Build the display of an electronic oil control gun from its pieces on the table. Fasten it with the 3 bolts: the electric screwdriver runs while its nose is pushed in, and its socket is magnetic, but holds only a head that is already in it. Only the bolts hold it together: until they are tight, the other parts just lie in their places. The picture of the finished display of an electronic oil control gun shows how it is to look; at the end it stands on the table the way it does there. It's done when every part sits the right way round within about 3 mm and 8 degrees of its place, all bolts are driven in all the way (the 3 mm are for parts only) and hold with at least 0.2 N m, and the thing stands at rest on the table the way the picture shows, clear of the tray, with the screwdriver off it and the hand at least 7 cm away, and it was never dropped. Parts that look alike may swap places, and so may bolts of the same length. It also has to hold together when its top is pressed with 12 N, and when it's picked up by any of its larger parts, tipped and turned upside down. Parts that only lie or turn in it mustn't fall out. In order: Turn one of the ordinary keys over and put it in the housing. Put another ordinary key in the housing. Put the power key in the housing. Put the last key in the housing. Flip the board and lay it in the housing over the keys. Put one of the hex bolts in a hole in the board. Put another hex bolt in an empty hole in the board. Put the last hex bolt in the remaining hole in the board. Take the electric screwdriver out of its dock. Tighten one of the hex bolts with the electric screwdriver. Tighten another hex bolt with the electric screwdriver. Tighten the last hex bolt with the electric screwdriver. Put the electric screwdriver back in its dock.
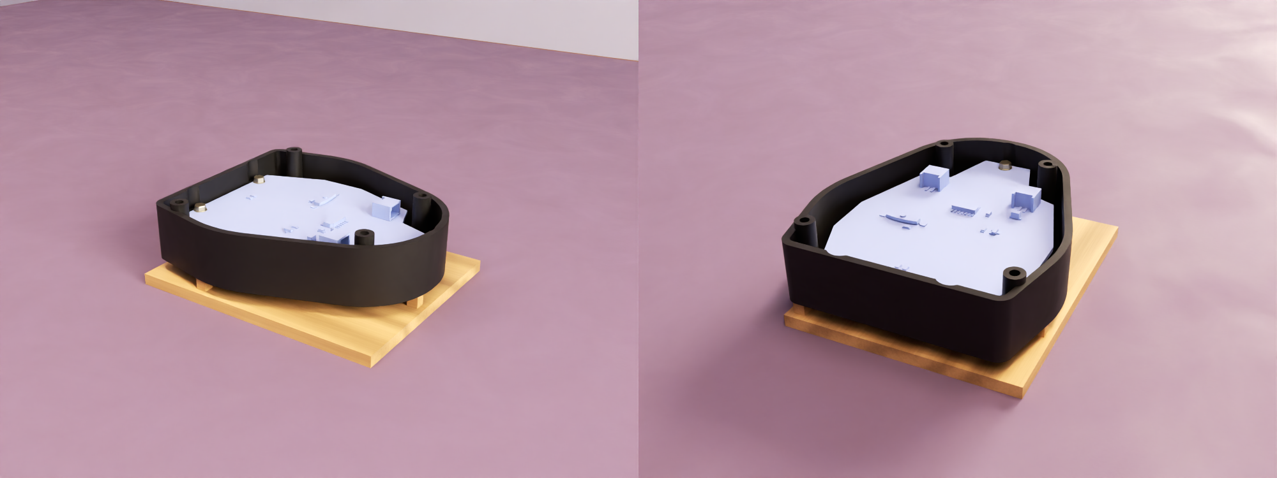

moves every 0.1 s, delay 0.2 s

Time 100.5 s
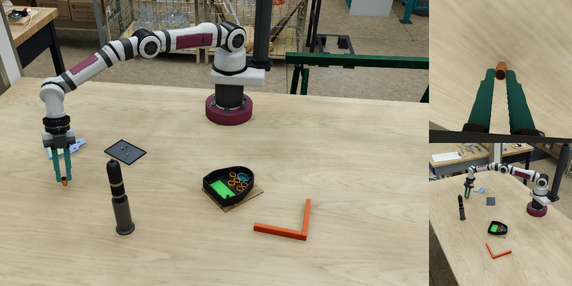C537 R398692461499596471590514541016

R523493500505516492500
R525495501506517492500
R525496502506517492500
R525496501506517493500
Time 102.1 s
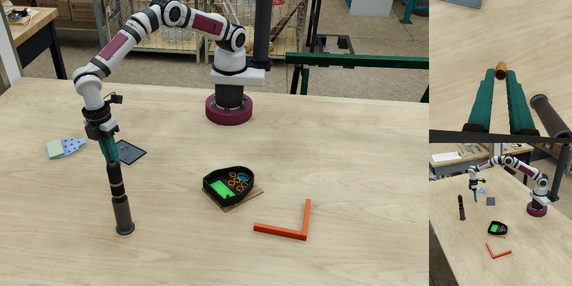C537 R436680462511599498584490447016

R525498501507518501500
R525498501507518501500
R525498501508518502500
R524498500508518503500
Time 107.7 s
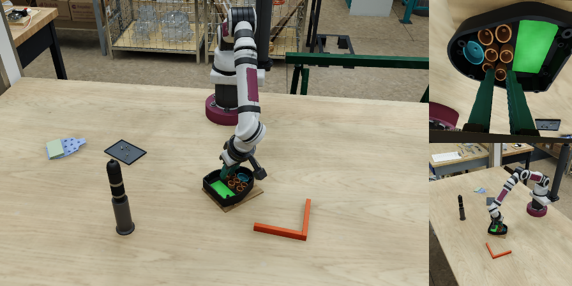C537 R512693466481590540416507446016

R500501500492500494500
R499501500494500495500
R500501500496500497500
R500500500
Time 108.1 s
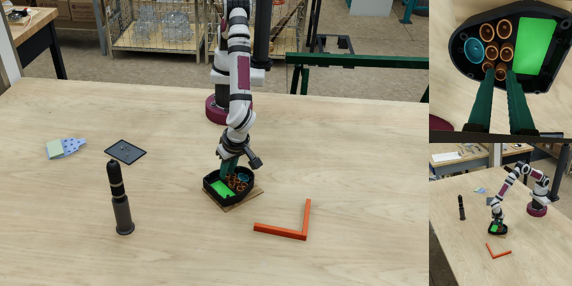C537 R512693466489595528417507445016

hold
hold
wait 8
R500500500500500500515
R500500500500500500505
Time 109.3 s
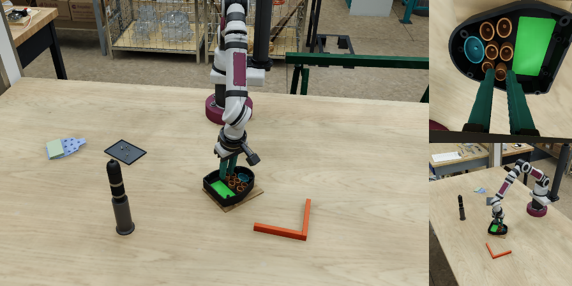C537 R512694466492597525417507445016

hold
hold
hold
hold
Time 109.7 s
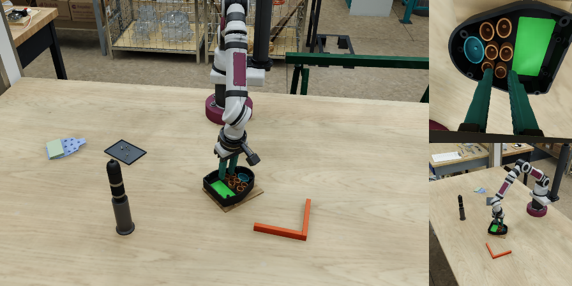C537 R512694466492597525417507445021

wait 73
R500497500
R500490500
R496483500500501500500
R488479502499503500500
R477481505497507500500
R464487509496511499500
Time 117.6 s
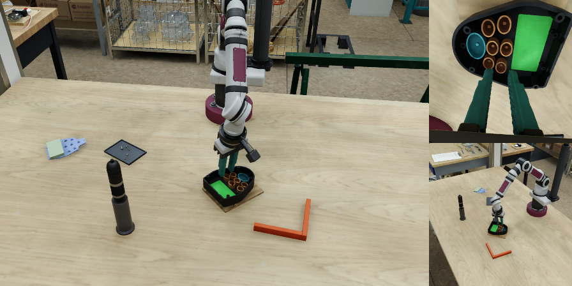C537 R512690466492597525417507445021

R455493511495514499500
R449497512495515500500
R448498512494516501503
R448498512494516501500
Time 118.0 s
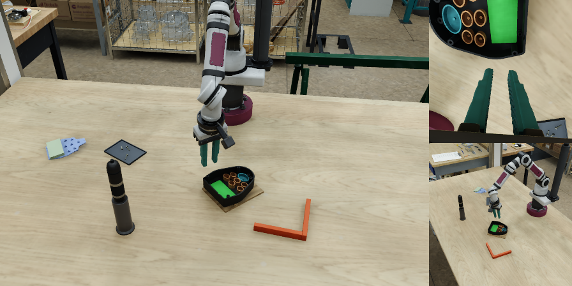C537 R498684469497598519410506458021

R449498512494515501500
R449498511494515502500
R448499510494516502500
R447500510494516502500
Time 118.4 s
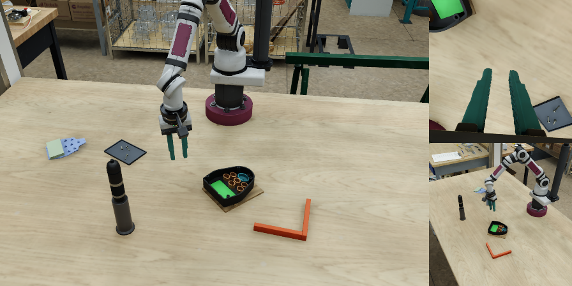C537 R476683474501599511402504479024

R447500510494516503500
R448500510494516503500
R448501509494516503500
R448503510494516503500
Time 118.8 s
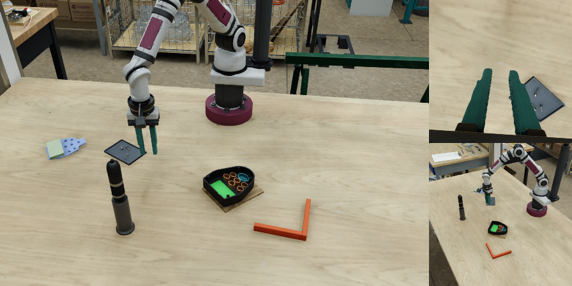C537 R454682478501600501400501502024

R447504511495516503500
R446504512494516504500
R446505512494516504500
R446506512494516504500
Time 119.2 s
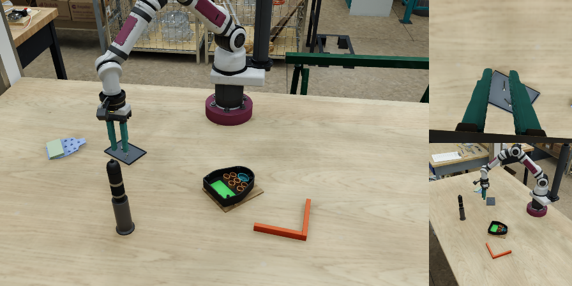C537 R432683482498600493403500525024

R445506512495516504500
R446507511495516505500
R447509511494516505500
R447510511494516506500
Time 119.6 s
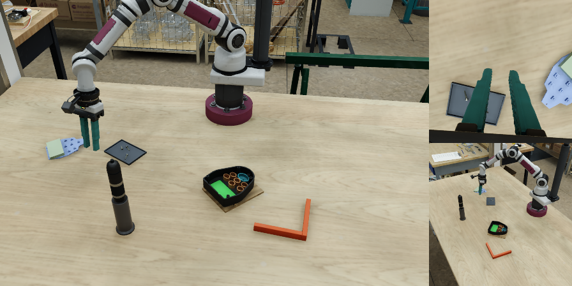C537 R410685487492599486412500547024

R447510511495517506500
R446509510495517506500
R448508509495515505500
R456508509496513505500
